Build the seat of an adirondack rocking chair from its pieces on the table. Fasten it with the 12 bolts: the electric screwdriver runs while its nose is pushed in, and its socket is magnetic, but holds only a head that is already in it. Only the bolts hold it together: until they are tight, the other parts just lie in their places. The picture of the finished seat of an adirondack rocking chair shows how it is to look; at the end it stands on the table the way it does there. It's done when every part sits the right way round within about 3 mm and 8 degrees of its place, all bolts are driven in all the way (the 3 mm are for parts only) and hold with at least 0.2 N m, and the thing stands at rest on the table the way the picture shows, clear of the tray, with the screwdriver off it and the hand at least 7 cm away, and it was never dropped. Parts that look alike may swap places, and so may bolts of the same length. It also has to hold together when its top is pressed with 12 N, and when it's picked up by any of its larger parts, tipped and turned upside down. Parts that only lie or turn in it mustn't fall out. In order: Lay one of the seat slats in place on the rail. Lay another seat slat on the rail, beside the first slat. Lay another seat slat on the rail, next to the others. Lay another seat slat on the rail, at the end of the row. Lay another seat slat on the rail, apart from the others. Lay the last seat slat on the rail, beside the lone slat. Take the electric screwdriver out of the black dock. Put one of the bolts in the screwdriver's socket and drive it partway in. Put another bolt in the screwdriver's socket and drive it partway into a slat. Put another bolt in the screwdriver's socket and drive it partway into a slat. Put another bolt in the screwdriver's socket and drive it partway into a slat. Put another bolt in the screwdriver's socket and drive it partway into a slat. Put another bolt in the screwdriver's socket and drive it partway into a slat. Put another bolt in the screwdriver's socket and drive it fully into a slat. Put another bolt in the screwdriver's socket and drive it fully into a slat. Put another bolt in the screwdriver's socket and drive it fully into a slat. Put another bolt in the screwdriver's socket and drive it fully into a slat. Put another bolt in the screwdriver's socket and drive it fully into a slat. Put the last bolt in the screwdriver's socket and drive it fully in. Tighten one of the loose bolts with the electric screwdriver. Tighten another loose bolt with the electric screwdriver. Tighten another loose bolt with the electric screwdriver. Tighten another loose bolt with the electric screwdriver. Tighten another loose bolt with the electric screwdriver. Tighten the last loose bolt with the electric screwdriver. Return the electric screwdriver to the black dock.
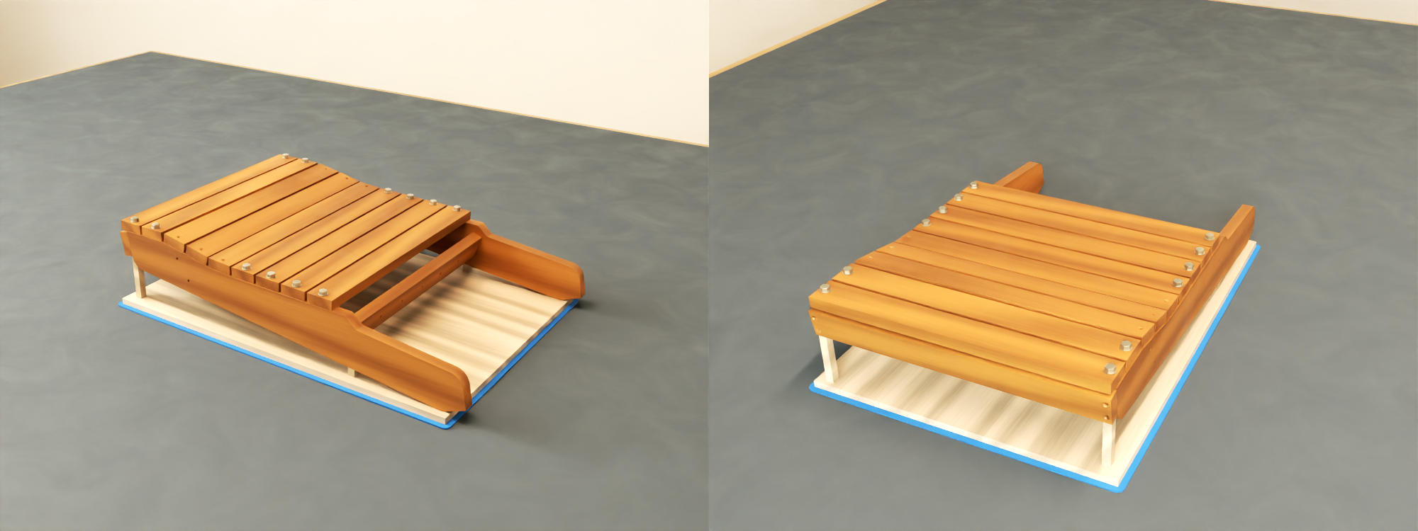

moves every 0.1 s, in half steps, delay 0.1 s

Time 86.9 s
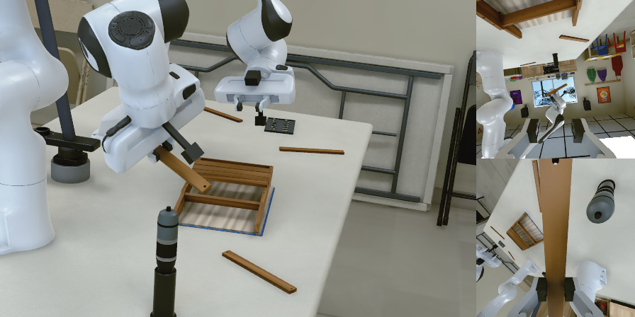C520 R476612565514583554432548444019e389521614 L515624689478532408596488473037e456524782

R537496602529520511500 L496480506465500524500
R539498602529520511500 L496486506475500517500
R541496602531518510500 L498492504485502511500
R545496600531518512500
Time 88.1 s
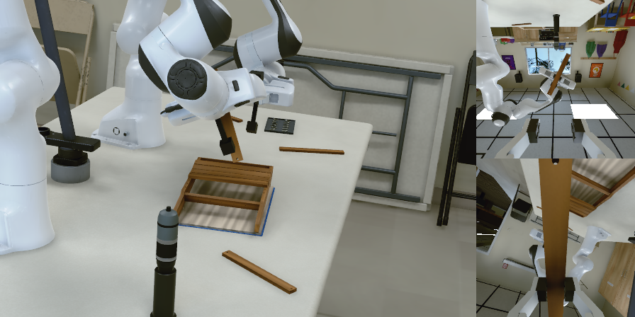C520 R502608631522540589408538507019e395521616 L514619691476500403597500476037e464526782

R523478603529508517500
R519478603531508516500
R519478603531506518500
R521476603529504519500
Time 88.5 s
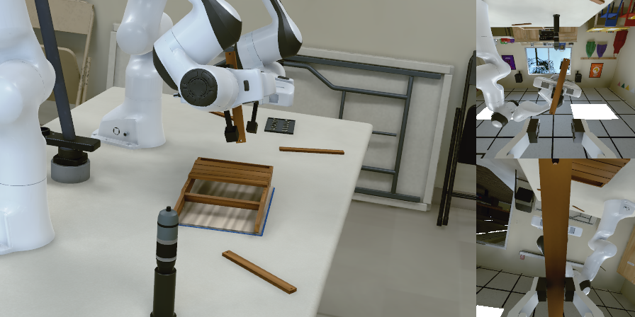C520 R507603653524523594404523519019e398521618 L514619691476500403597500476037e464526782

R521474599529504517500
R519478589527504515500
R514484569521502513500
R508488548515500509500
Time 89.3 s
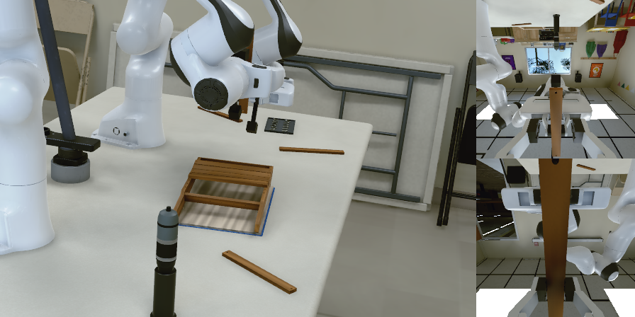C520 R512596680525501597403499525019e406522621 L514619691476500403597500476037e464526782

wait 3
L500500498
L497500490
L497500478
L494500468
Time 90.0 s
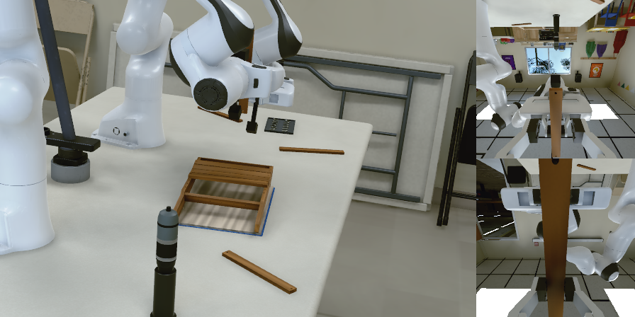C520 R512596680525501597403499525019e406522621 L514619690476500403597500476037e464526781

L492502462
L492502464
L495502474
L497500484
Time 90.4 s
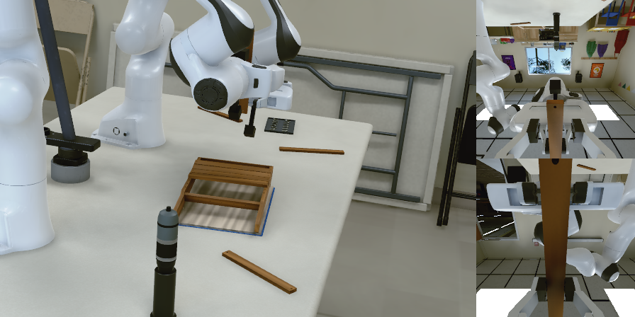C520 R512596680525501597403499525019e406522621 L513620683475500403597500475037e466527779

L497500490
hold
L500500498
L500500500500500500462
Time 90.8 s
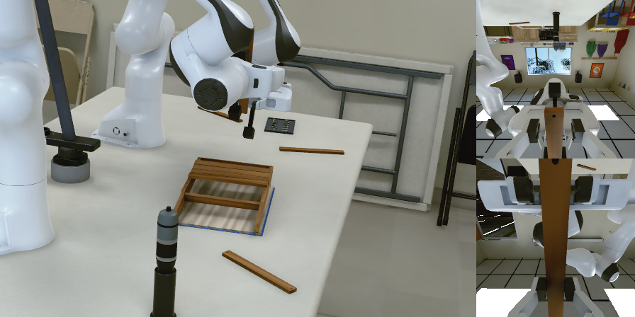C520 R512596680525501597403499525019e406522621 L512620680476500403597500476037e466527778

hold
L500500500
hold
hold
hold
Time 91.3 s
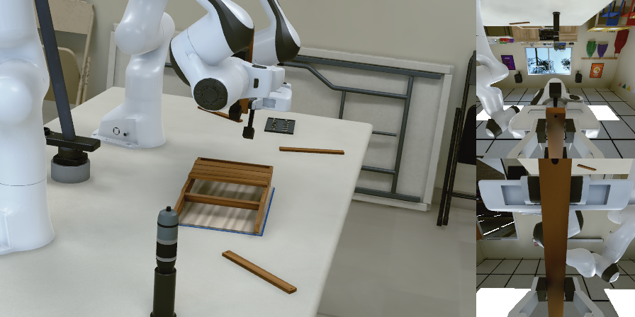C520 R512596680525501597403500525019e406522621 L512620680476500403597500476020e466527778

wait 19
R500500500502498500522
hold
hold
R500500500500500502500
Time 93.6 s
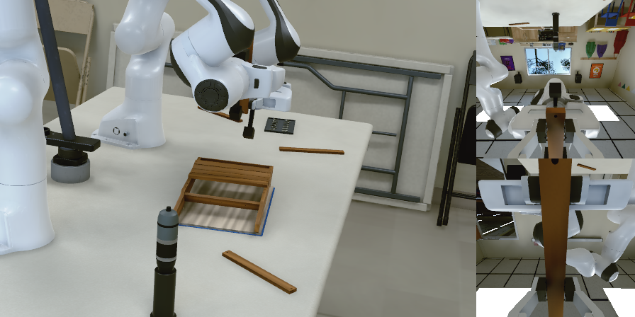C520 R512596680525500597403500525019e406522621 L512620680476501403597499476019e466527778

hold
R500500500
hold
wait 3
R500500496
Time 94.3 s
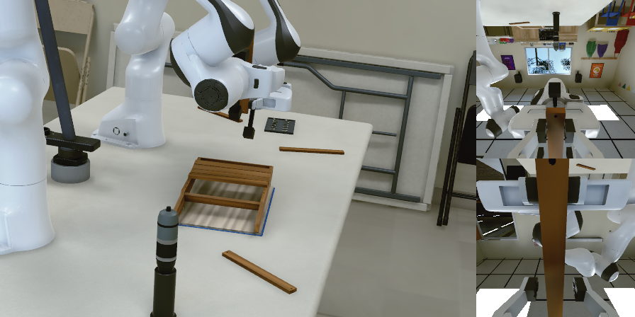C520 R512596680525500597403499525041e406522621 L512620680476500403597500476019e467527778

R497500484
R492500466498500498503 L500500504
R487504443496500496500 L503500516
R486512425492500492496 L507504522506500492500
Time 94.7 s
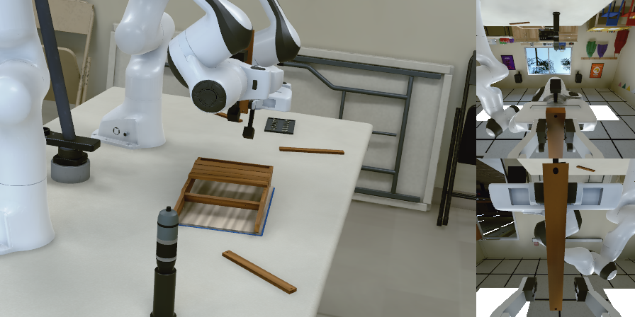C520 R511597675525501597403500525044e405521620 L512620681476500403597500476019e466527778

R489526408481498487500 L511516511515502475500
R491540402473496481500 L512528497524504461500
R491544398469496478500 L512536491532506452500
R485544401467494478500 L512540491535508448500
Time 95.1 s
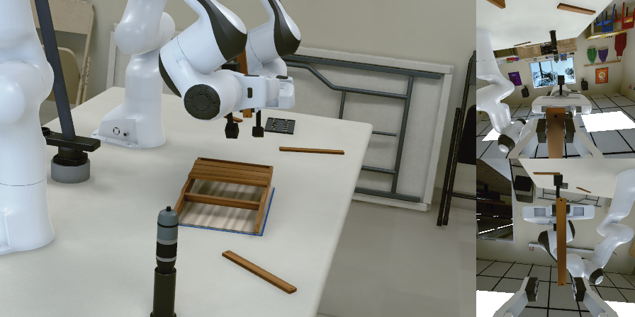C520 R509603655525513596404515523040e403521618 L515624683475518405594482472019e464526779

R473542403469494480500 L512540491535512448500
R461540406471494481500 L510540491535516448500
R453536408471492483500 L510540491537520450500
R451534410473492483500 L512540491538524452500
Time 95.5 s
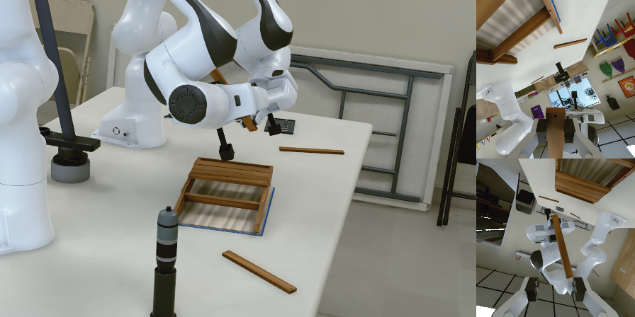C520 R502611635524530592407534513040e400521615 L517633681479550416578457455019e463526777

R447534413475490483500 L512540491538528454500
R445534413475490485500 L509540489538530456500
R445534413473490487500 L509540489538532458500
R445534413473488487500 L511540489538534462500
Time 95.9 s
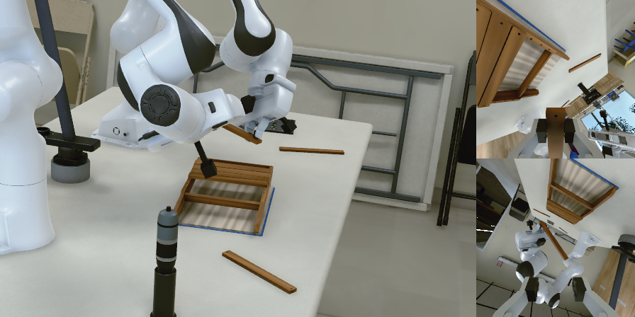C520 R490619616523544587411546500040e395521614 L520642679484577438549452427019e465528772

R447534411475486485500 L512540491538536466500
R447536409475486487500 L512540493538538468500
R445536409475486487500 L512538495539542472500
R443536409475486487500 L510538495541544476500e504522456
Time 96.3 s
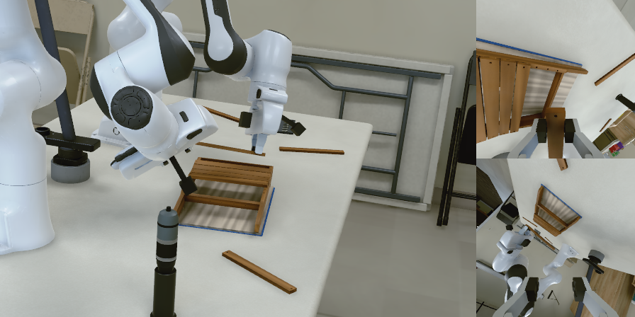C520 R478626597521557580418554482040e394521613 L522650678491594467514468406019e468532765

R441538411475486487500 L512538495541542480500
R438538417473484489500 L510540495537538482500
R434536423473482489500 L510548499527528489500
R428536430473482489500 L504550498516516495500
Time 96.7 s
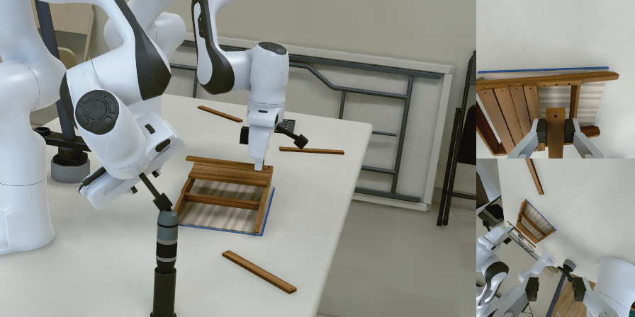C520 R465634578518569570427557463040e394521611 L525658677499600497482497402019e470537756

R420538434473482489500 L502542500506506498500
R415538440474480491500 L500526500
R411538447474480493500 L500516502500500500500
R411536449474480493500 L500510500
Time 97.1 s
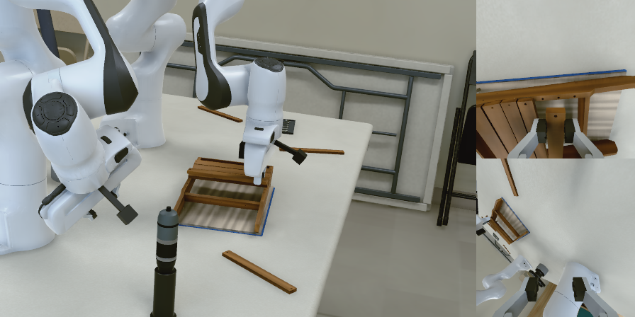C520 R447642565515579559438554443040e391522611 L525666677501600501477502403019e473542751

R407536451474478493500
R405536451474478493500
R407538451474478495500
R407538449476476497500
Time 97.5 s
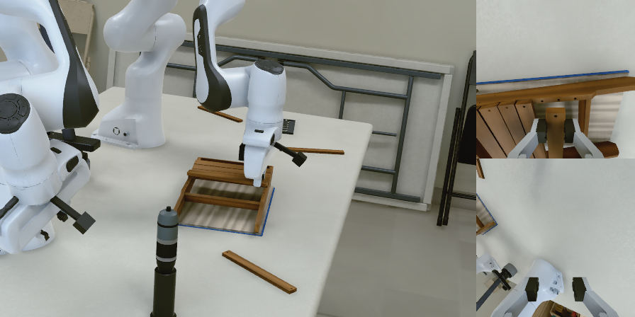C520 R427650554513588545452545425040e387522612 L525667676501600501477502403019e473542750

R407538449476476497500
R407538451474476497500
R408540457472474499500
R406542461472472499500
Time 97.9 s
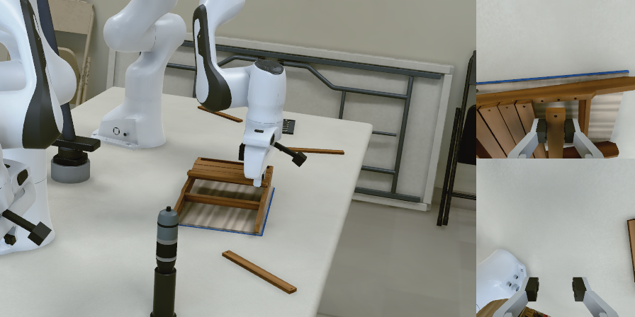C520 R407658544508595530468532411040e388522608 L525667677501600501477502403019e473542750

R406546465470470502500
R410548469470470502500
R421544478472472503500
R431538484476476505500
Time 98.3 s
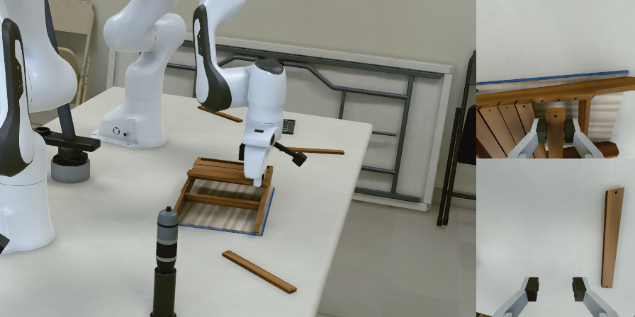C520 R388667537505599512490512401040e393523600 L525667677501600501477502403019e473542750

R449528489482482507500
R466520494488488507500
R482510495
hold
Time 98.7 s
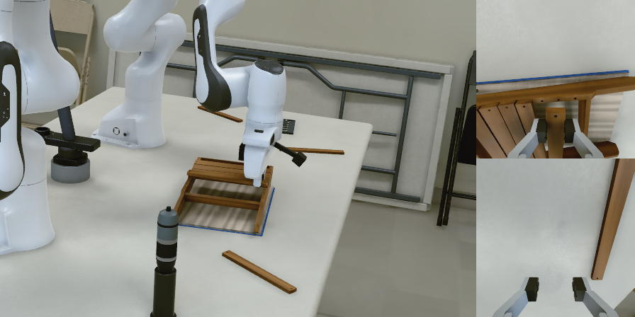C520 R378672536501600500502500400040e401527590 L525667676501600502477502403019e473542750

hold
hold
hold
hold
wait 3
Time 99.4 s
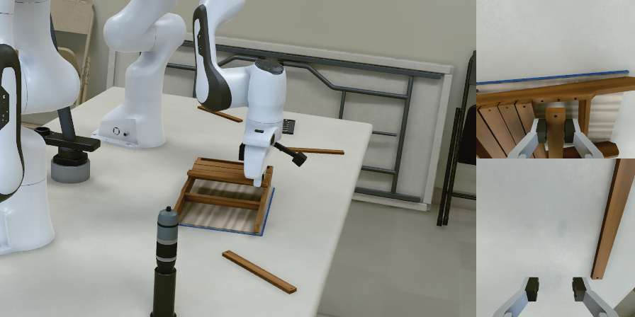C520 R378673535500600500502500400040e402527589 L525667677501600502477502403019e473542750

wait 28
L500504500
L498510498
L496514498
L496514496
L498512498
